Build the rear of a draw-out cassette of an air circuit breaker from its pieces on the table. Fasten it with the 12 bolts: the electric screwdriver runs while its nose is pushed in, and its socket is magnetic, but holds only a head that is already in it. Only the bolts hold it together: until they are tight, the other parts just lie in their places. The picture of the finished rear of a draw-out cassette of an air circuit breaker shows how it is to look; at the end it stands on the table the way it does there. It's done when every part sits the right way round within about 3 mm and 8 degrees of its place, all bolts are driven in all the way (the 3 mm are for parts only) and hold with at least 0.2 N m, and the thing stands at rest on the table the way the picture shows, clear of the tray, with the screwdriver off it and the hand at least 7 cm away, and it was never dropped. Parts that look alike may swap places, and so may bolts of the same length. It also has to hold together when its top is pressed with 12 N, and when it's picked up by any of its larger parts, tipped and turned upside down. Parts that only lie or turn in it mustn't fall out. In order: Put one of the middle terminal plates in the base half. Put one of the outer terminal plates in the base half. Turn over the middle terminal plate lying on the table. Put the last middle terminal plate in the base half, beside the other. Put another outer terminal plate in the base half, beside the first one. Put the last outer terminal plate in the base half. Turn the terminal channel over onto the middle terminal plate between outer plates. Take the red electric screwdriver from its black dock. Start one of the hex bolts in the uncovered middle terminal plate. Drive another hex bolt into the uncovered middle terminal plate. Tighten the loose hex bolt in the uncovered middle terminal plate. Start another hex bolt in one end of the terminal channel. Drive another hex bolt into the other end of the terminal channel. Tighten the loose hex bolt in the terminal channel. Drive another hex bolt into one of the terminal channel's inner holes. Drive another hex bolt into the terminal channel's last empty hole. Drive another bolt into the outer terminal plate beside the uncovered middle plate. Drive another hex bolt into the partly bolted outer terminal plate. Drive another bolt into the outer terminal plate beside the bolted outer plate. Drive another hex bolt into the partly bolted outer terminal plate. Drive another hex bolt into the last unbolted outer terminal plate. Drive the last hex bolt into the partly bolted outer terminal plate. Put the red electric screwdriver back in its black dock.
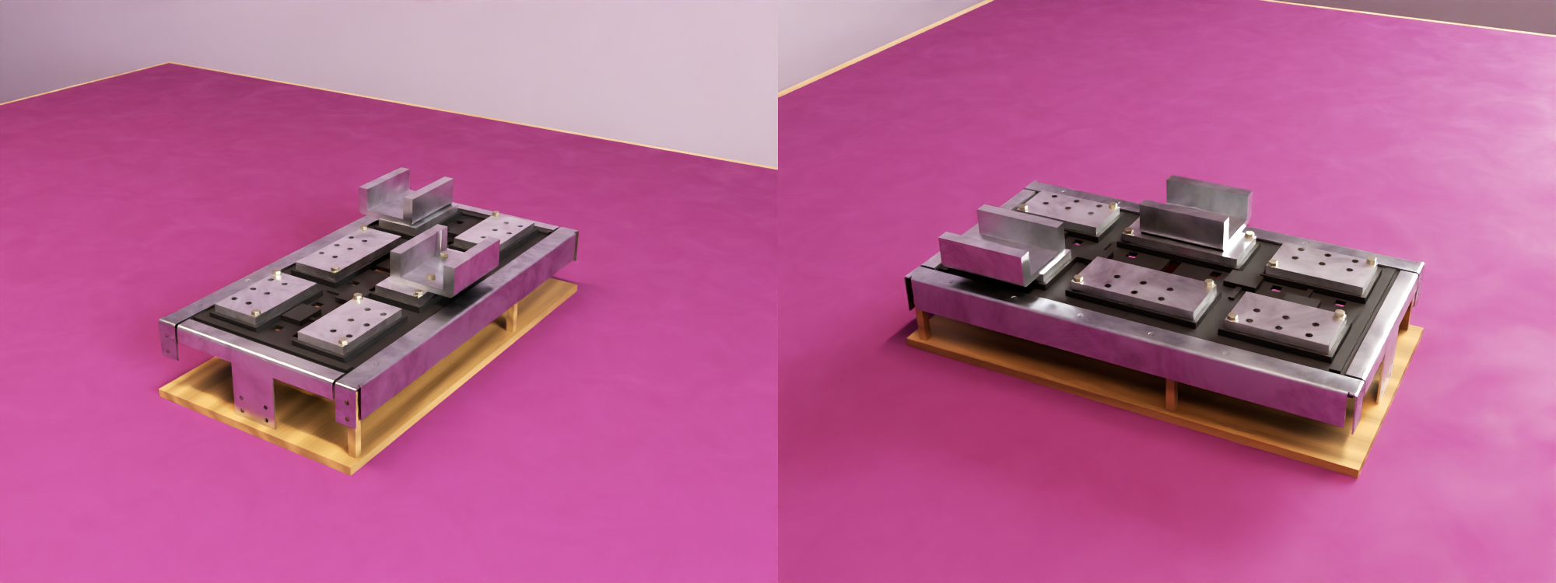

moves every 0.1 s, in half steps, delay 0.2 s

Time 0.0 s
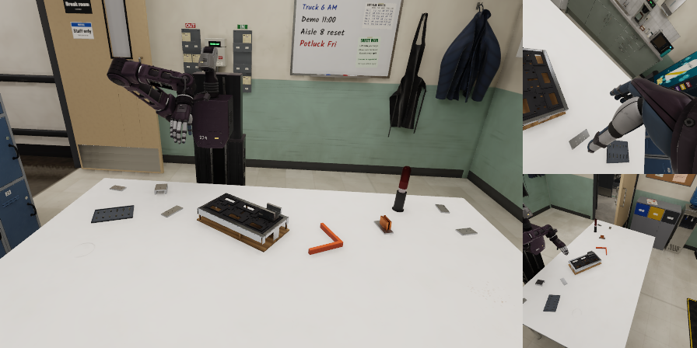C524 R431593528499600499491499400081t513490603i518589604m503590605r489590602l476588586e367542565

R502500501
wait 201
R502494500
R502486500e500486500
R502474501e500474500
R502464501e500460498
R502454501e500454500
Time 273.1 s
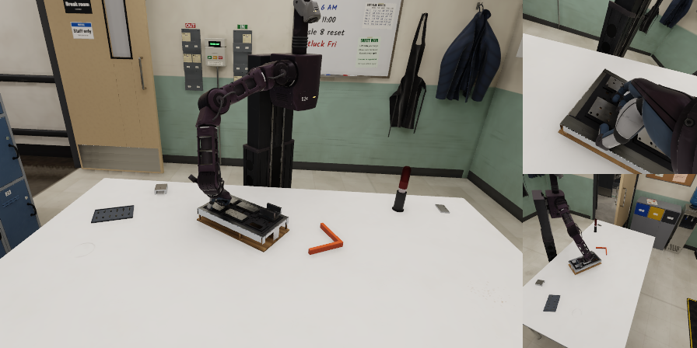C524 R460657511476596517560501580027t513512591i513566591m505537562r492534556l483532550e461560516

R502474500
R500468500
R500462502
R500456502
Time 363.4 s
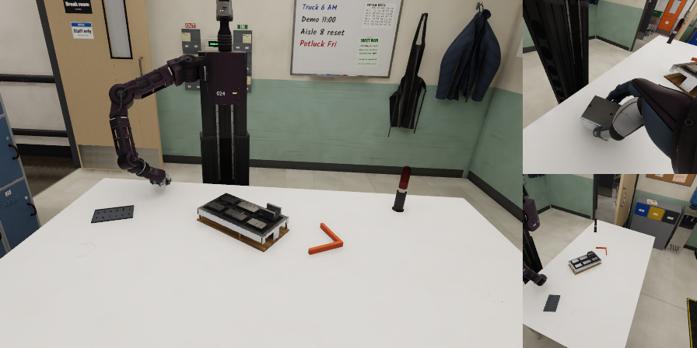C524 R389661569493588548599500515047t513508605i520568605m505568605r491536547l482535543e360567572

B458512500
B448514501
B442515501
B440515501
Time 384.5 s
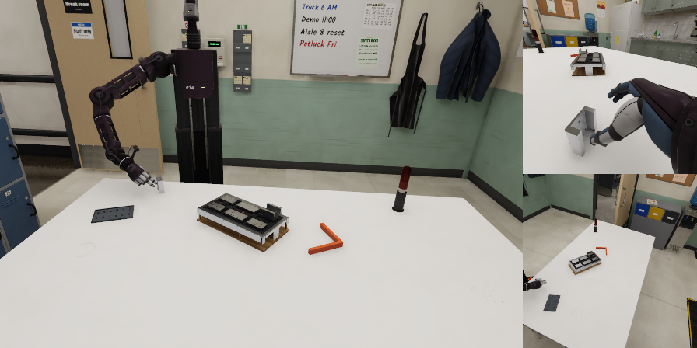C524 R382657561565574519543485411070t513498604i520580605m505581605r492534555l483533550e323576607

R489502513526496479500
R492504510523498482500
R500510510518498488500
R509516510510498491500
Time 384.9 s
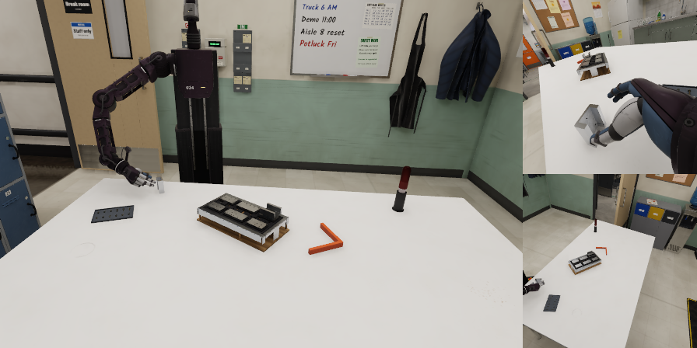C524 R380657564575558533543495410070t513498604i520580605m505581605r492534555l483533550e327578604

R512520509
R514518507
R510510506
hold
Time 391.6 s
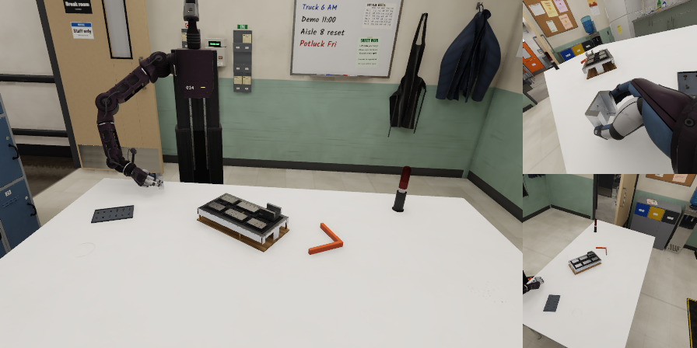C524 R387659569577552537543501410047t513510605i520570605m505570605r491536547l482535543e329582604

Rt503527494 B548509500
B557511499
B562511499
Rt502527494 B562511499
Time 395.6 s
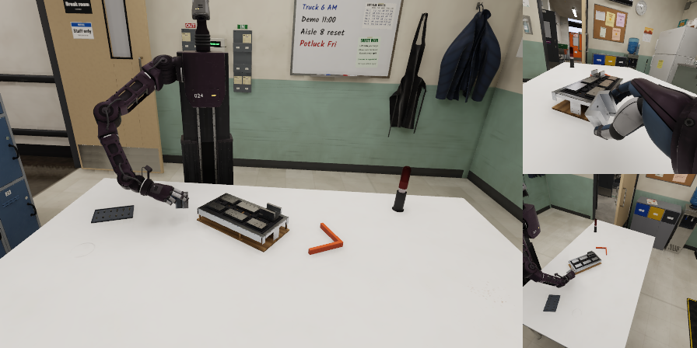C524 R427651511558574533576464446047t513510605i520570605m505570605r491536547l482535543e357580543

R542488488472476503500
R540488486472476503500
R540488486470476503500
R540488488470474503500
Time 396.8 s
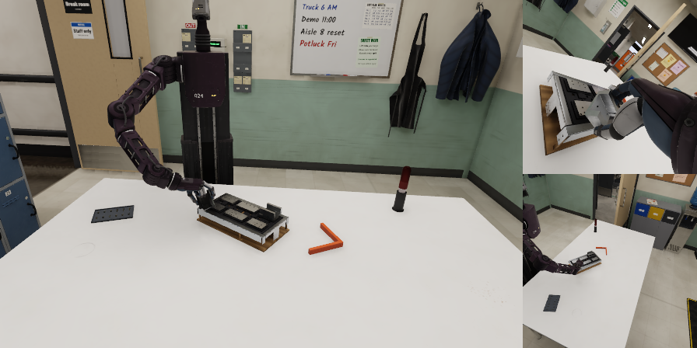C524 R451645503542590507589457517047t513510605i520570605m505570605r491536547l482535543e376575530

R538494489472476503500
R538496489470474503500
R538498489470476505500
R539498491470476503500
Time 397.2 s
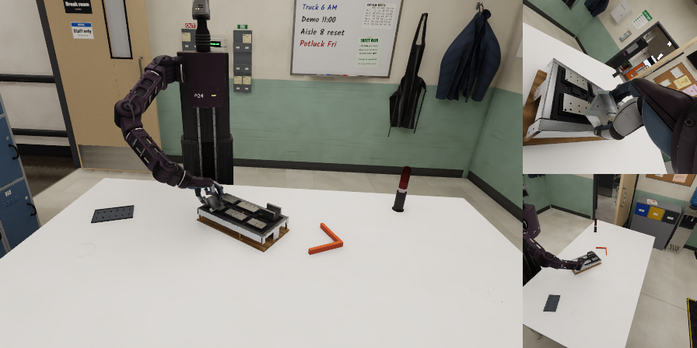C524 R459643500541591496584464540047t513510605i520570605m505570605r491536547l482535543e383574526

R541498490470476503500
R541498490472476503500
R541496490472476503500
R537498493474478502500
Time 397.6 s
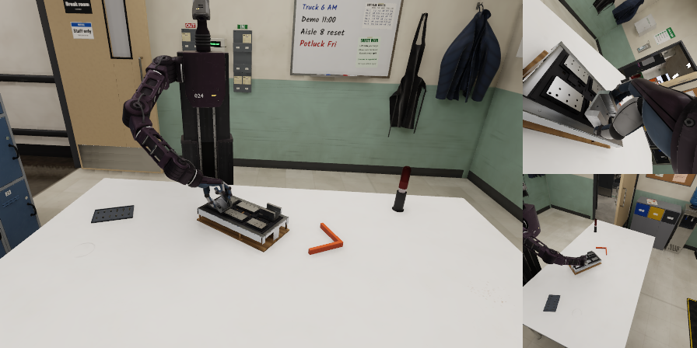C524 R467643497541590483576477560047t513510605i520570605m505570605r491536547l482535543e392573524

R534500494476482504500
R525502494480486503500
R519504495484488502500
R514510497490492500500
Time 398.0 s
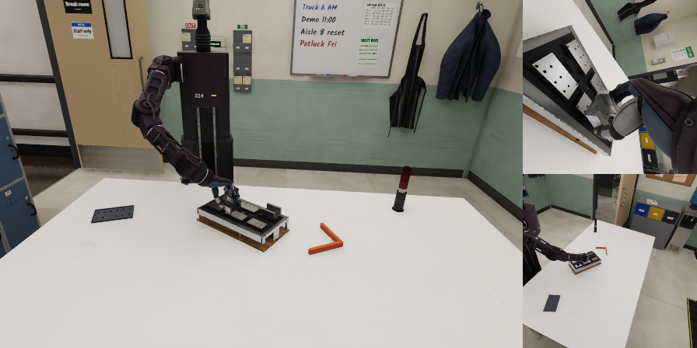C524 R474643495542587474566490574047t513510605i520570605m505570605r491536547l482535543e400572524

R510516500494496501500
R504518501
R500518502
hold
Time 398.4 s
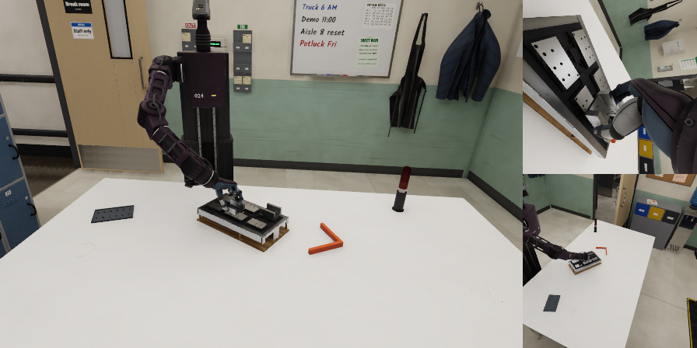C524 R477645494543585470561497579047t513510605i520570605m505570605r491536547l482535543e404573524

R501504504
hold
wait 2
R500498502500498500500
hold
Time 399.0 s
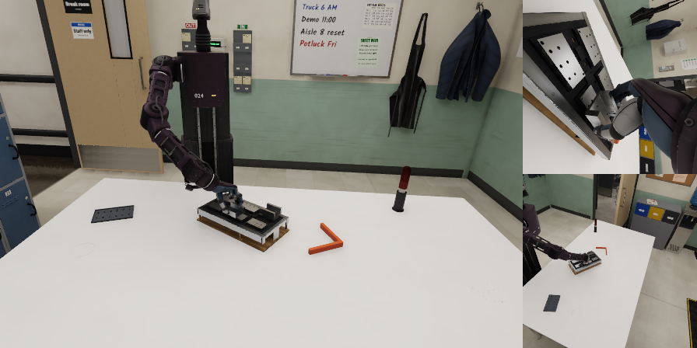C524 R477648494543585469561497579047t513510605i520570605m505570605r491536547l482535543e406575525

hold
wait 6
R501502504498500500500
R501508504
R501512504496498499500
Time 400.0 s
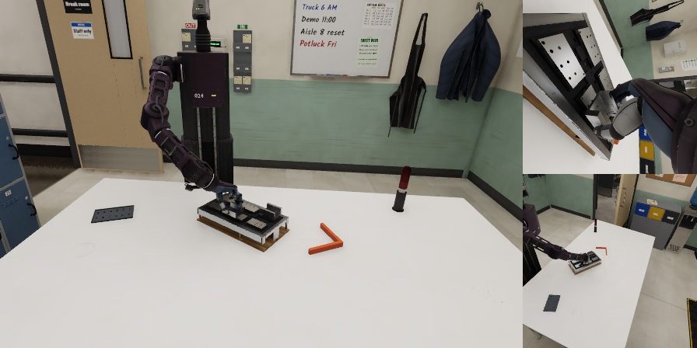C524 R477648494543585470561497579047t513510605i520570605m505570605r491536547l482535543e406575525

R502510501
hold
R501500504
hold
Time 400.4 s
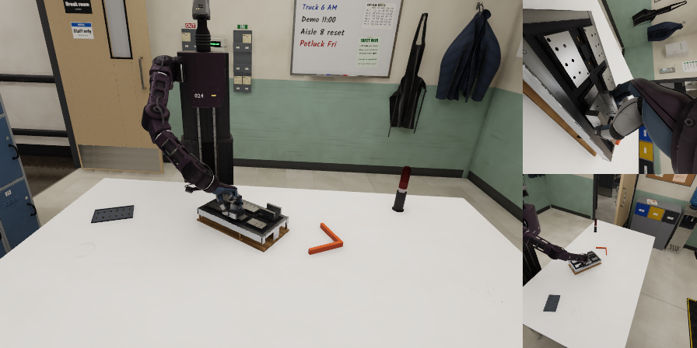C524 R477650494544584468560499580047t513510605i520570605m505570605r491536547l482535543e407577526

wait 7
Rt501527494
hold
hold
hold
hold
hold
R502500501
R502500500
hold
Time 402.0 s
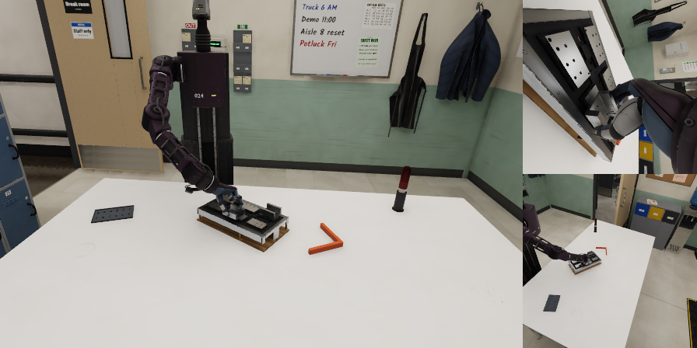C524 R477650494544584468560499580047t513510605i520570605m505570605r491536547l482535543e406577526

hold
hold
R501500504m500486496
R501502504
R500504502
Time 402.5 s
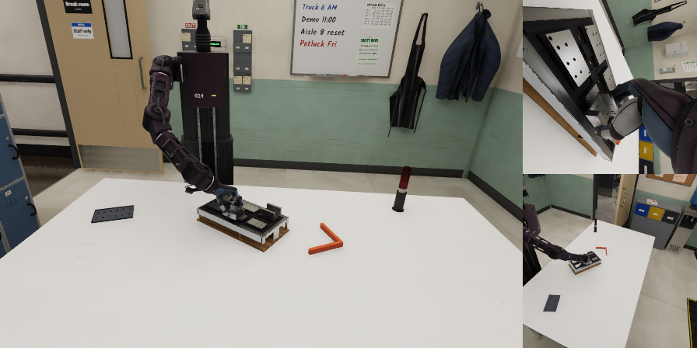C524 R477651494544584468560499580047t513510605i520570605m505570605r491536547l482535543e407577526

Ri498486499
hold
hold
R502502501t501528493
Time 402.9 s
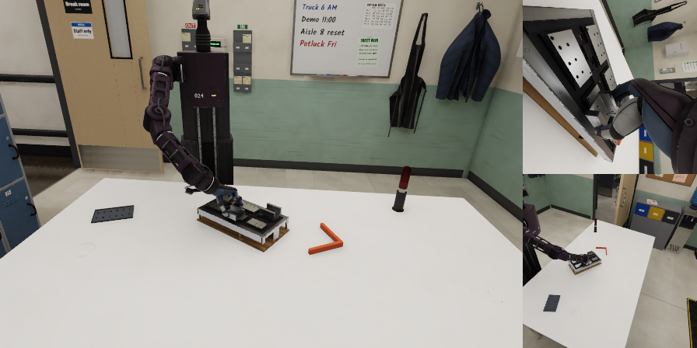C524 R477651494544584468560499580047t513510605i519570605m505570605r491536547l482535543e407578527

Rt501529493i499485498
R502498501m500485496
Rt502530492i499484498
hold
hold
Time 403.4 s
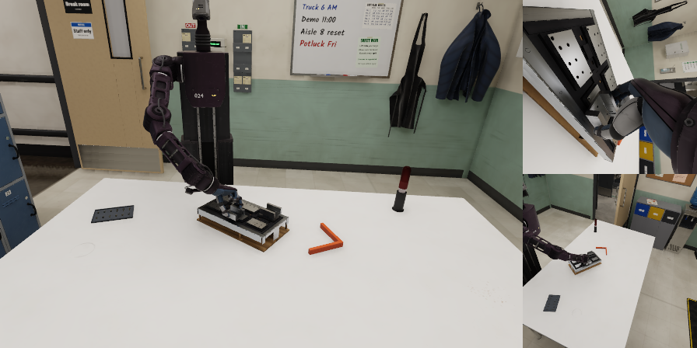C524 R477651494544584468560499580047t513510605i519570605m505570605r491536547l482535543e408578527

hold
hold
Rt501529493i499485498
hold
Rt501528493
hold
R500500502t501528494m500486497
hold
Rt501527494i499486499
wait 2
Rt502529493i499485498
Rm499485496
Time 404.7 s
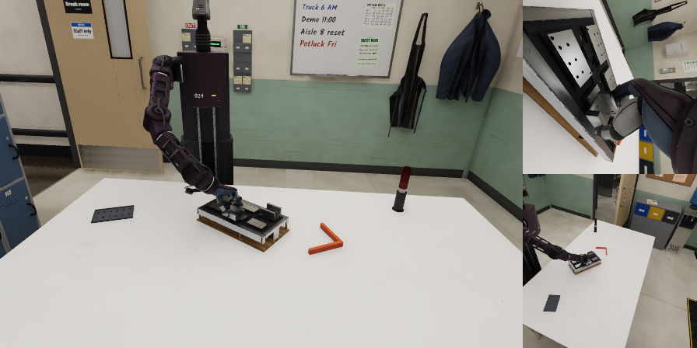C524 R477651494544584468560499580047t513510604i520570606m506570605r491536547l482535543e407578527

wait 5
Rt501516498i499492500m500492499
Rt500502500i500499500m500499500
Rt500498500i500502500m500502500
R502500501t500496500i500504500m500504500
R502500501500500502500t500490499i500509500m500509500r500500501l500500501
Rt500489500i500510500m500509500r500498505l500499504
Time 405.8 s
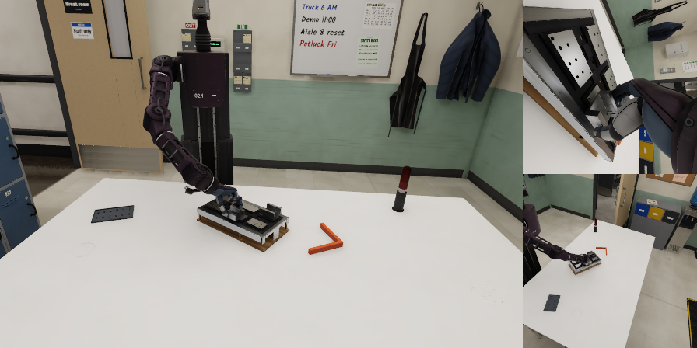C524 R477651494544584468560499580051t513508604i520572606m505572605r491536547l482535543e407578527

Rt500493500i500505499m500505500r501498506l501498505
Rt500498500m500501500r501498506l501499505
Ri500499500r500500504
Rt500501500l500500502
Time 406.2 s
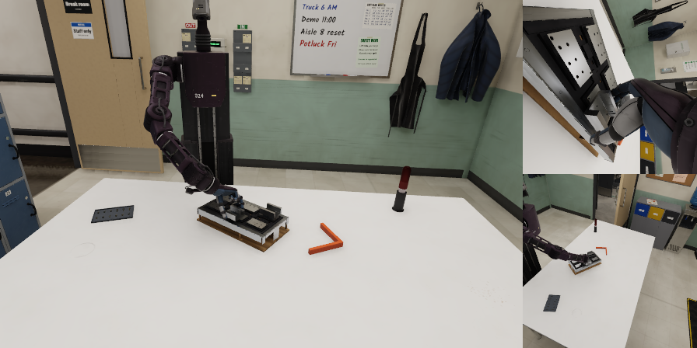C524 R477651494543584469560499580070t513498604i520580605m505580605r492534552l482533547e408577527

hold
Rr500500501
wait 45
R500494502
R501486504
R500480502
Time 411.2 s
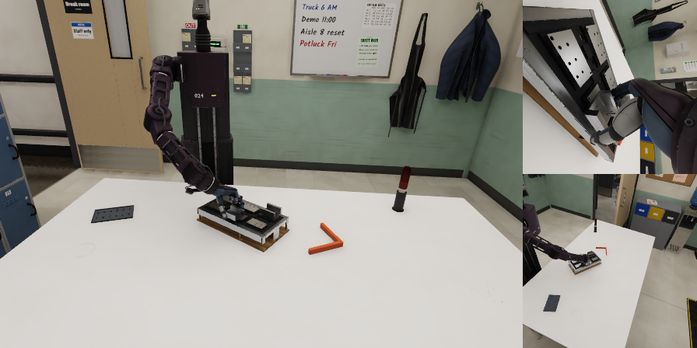C524 R477651494543584469560499580069t513498604i520580606m505580605r491534555l482533550e408577527

R500476502
R502472500
R502468501
R503470503
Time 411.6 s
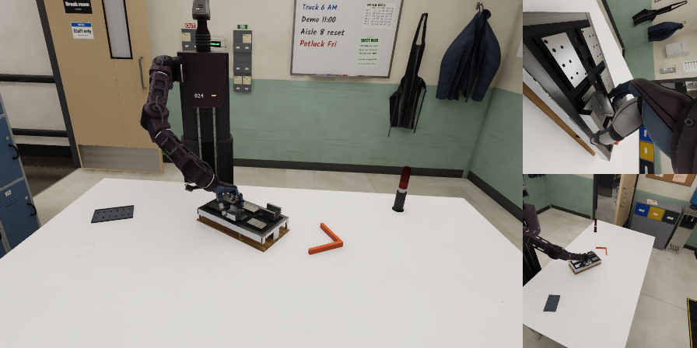C524 R477648494543584468560499580069t513498604i520580606m505580605r491534555l482533550e406575525

R500474502
R500484502
R502492501
hold
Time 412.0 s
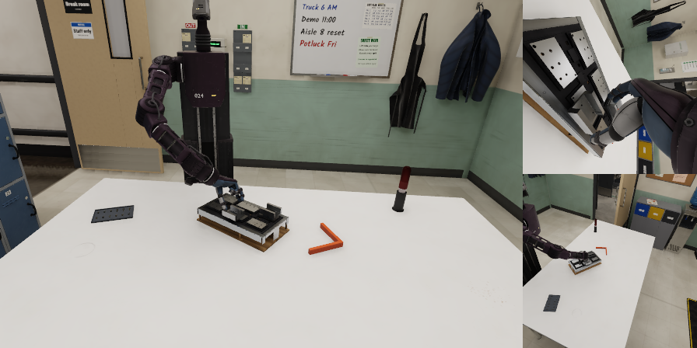C524 R477642494543584468560499580069t513498604i520580606m505580605r491534555l482533550e403571523

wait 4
Rt500499500i500502500m500501500r500499502
Rt500496500i499506499m499504500r500497516l501498509
Rt500493499i498508499m499507500r498516539l499505529
Rt500493499i498507499m499508500r498544543l496530539
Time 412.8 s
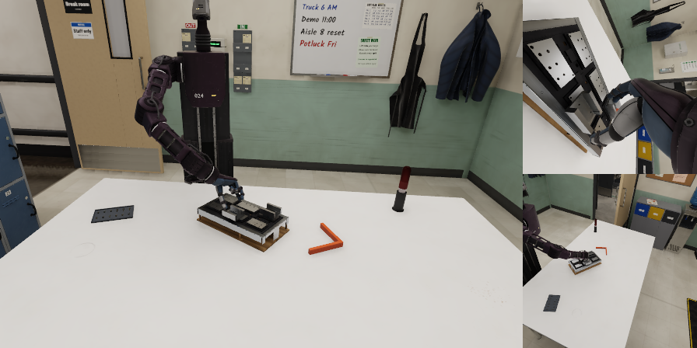C524 R477641494543584469560499580069t513498604i520580606m505580605r491534556l482533550e403570523

Rt500495499m499506500r498556527l492552526
Rl495545507
Rr500516499l498526494
Rr500506499l500510495
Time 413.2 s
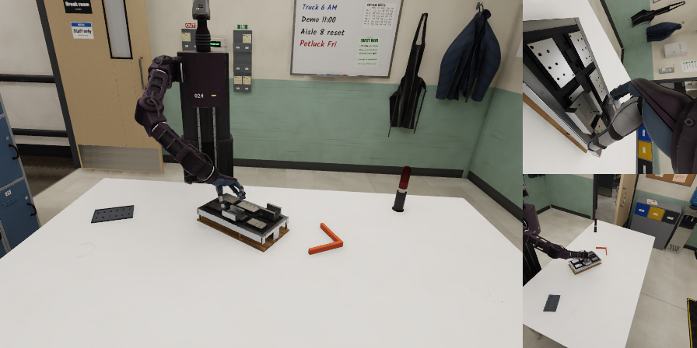C524 R477641494543584469560499580081t513490603i518589604m504589605r489571604l478561592e403570523

Rr500503499
hold
hold
hold
hold
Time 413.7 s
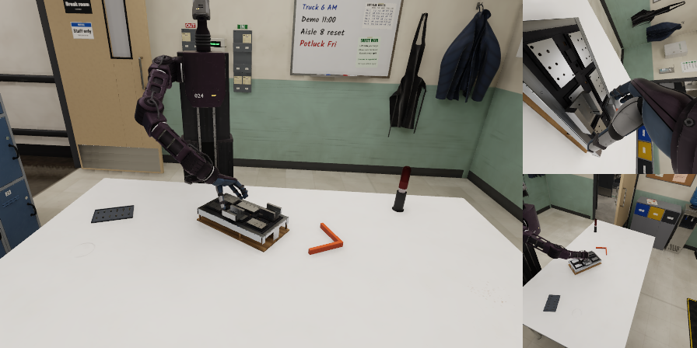C524 R477641494543584469560499580081t513490603i518588605m503590605r489590602l476586587e403570523

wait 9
R500496502
R500488502
R500476502
R501462504
R500448502
R500436502
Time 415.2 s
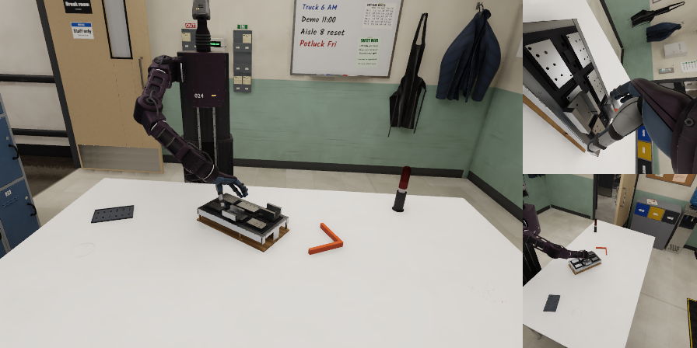C524 R477639494543584469560499580081t513490603i518588605m503590605r489590602l476587586e402568522

R500428502
R501424504
R501426504
R500436502
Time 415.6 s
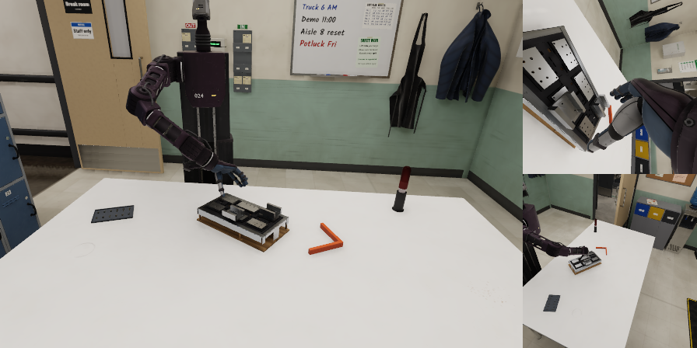C524 R477627494543584468560499580081t513490603i518588605m503590605r489590602l476587586e397559520

R500450502
R502464501
R503476503
hold
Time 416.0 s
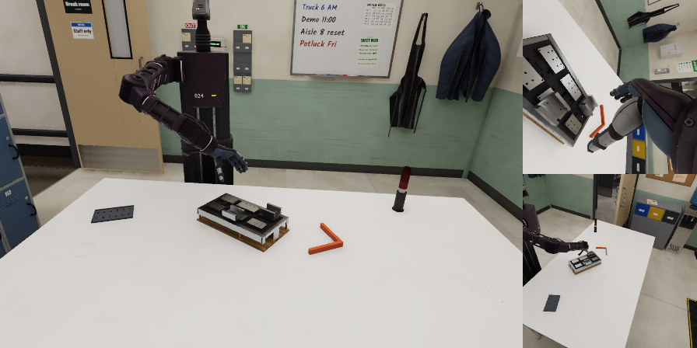C524 R477614494543584468560499580081t513490603i518588605m503590605r489590602l476587586e394550518

hold
hold
hold
hold
hold
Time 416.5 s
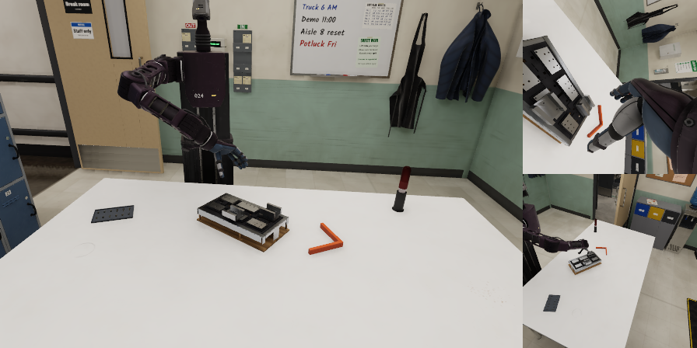C524 R477611494543584469560499580081t513490603i518588605m503590605r489590602l476587586e394548518

B500502500
B500506500
B500511500
B500516500
B499521499
B499525499
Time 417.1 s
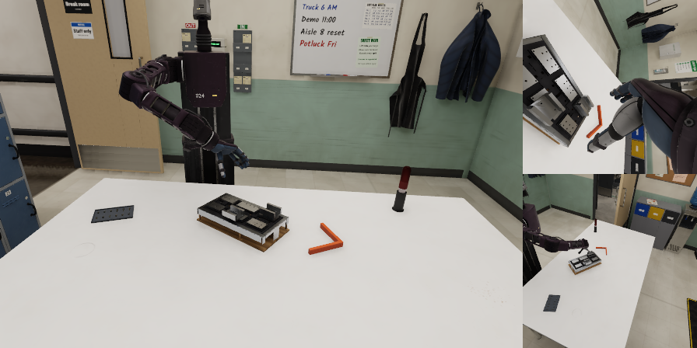C524 R479611495544584469560499580081t513490603i518588605m503590605r489590602l476587586e396548518

B499528499
B500532500
B500536500
B499540499
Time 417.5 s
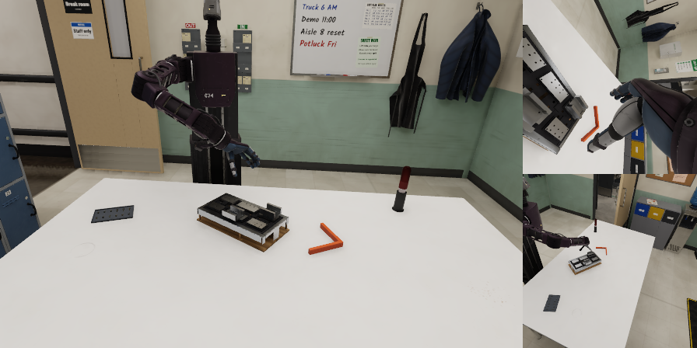C524 R489611497543584468560499580081t513490603i518588605m503590605r489590602l476587586e406548521

B499545499
B499548499
B499551499
B499555499
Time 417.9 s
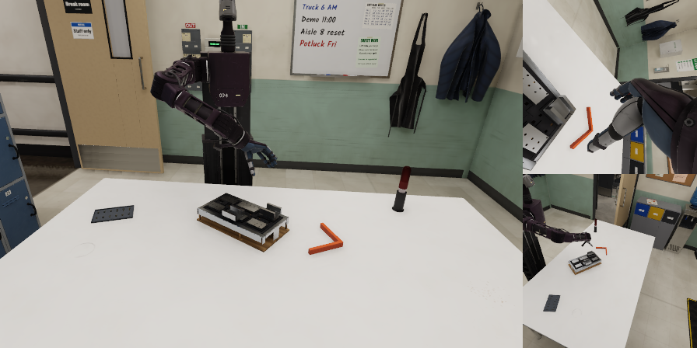C524 R505611500543584469560499580081t513490603i518588605m503590605r489590602l476587586e422548524

B499558499
B499561499
B499563498
B499566498
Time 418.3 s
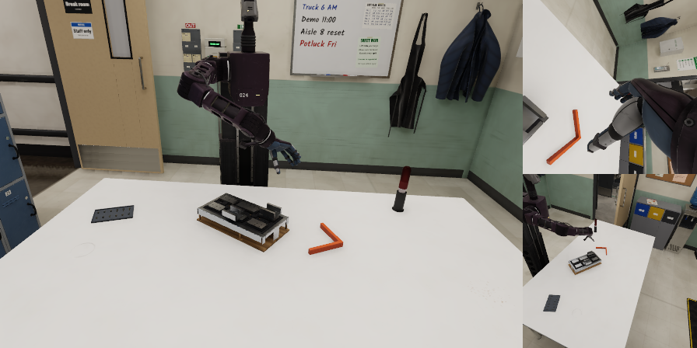C524 R527611504543584468561499580081t513490603i518588605m503590605r489590602l476587586e444548529

B499568499
B499571499
B499572498
B498574498
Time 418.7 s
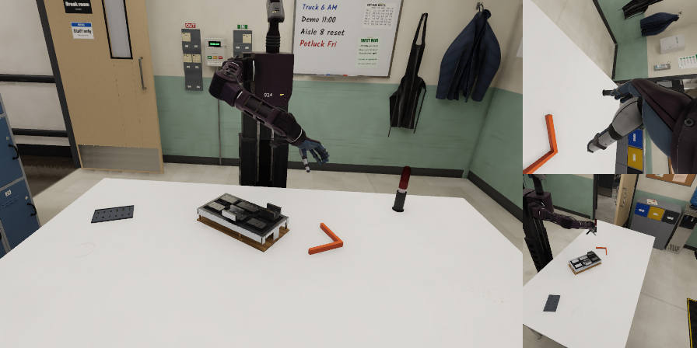C524 R554611509543584468561499579081t513490603i518588605m503590605r489590602l476587586e471548534

B498575499
B499577499
B499576498
B499578498
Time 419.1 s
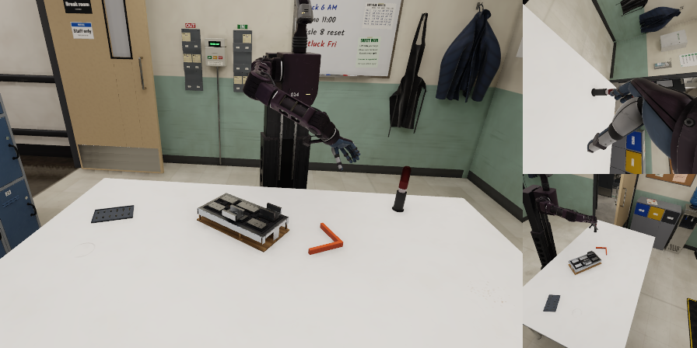C524 R584611515543584468561499579081t513490603i518588605m503590605r489590602l476587586e501548540

B498579498
B498578499
B498578499
B499577498
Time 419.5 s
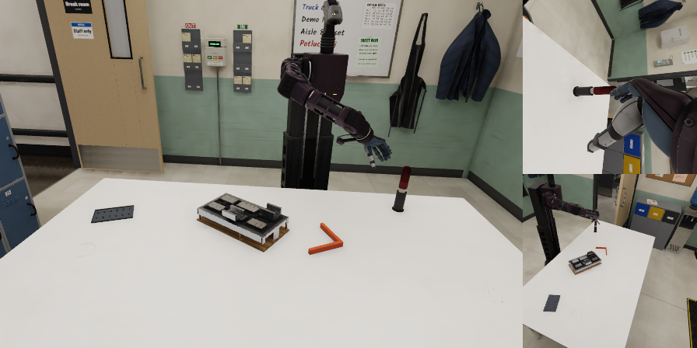C524 R615611521543584468562499579081t513490603i518588605m503590605r489590602l476587586e532548546

B499577498
B499575498
B499575499
B499573499
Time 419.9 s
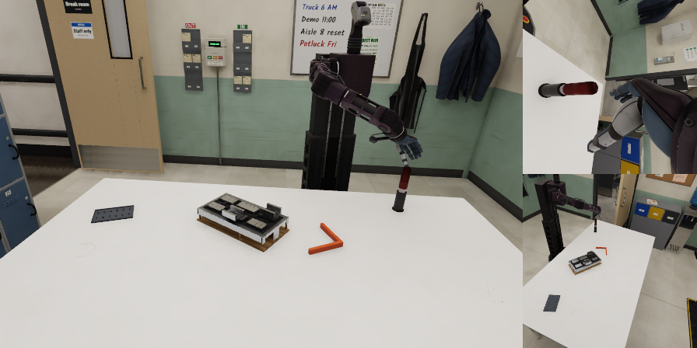C524 R647611527543584467562499578081t513490603i518588605m503590605r489590602l476587586e564548552

B499571499
B499569498
B499567498
B498566498
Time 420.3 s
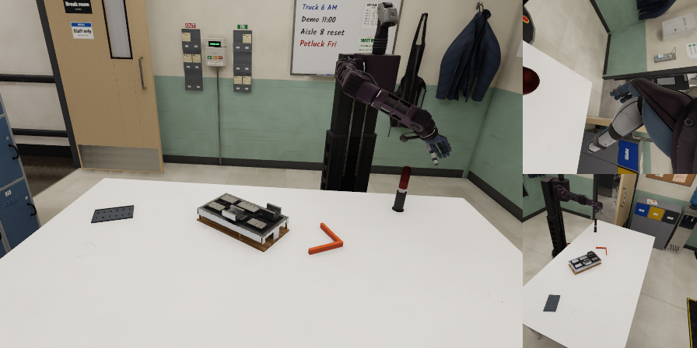C524 R677611532542584467562499578081t513490603i518588605m503590605r489590602l476587586e594548558

B498563499
B499559499
B499557499
B499552499
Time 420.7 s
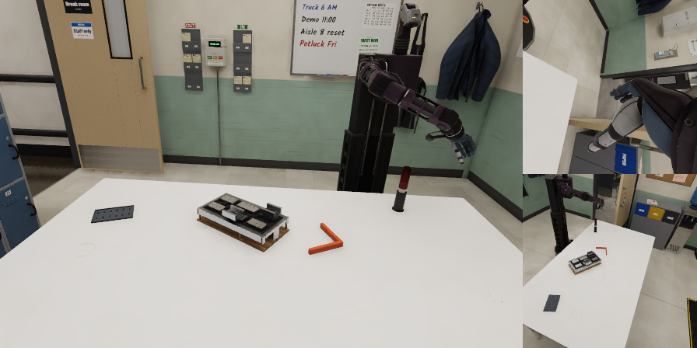C524 R704611536542584467563499578081t513490603i518588605m503590605r489590602l476587586e621548563

B499549499
B499546499
B499542499
B500538499
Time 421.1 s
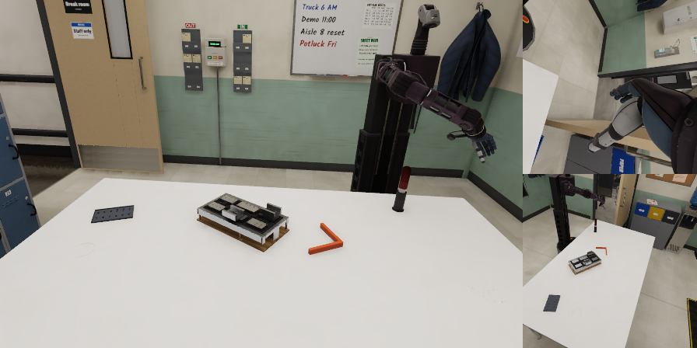C524 R726611540542584467563499578081t513490603i518588605m503590605r489590602l476587586e643548567

B500534499
B499530500
B499527500
B500523499
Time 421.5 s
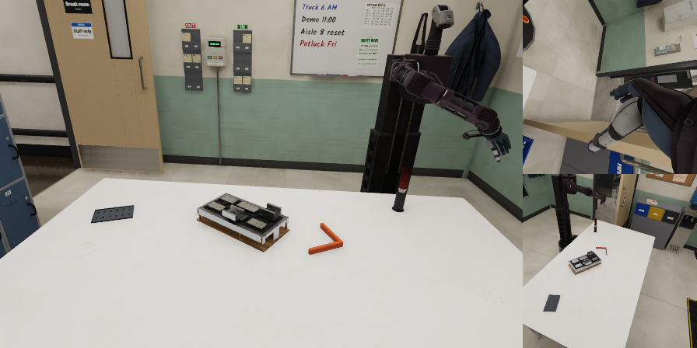C524 R742611543542584467563499578081t513490603i518588605m503590605r489590602l476587586e659548570

B500518499
B500513500
B500508500
hold
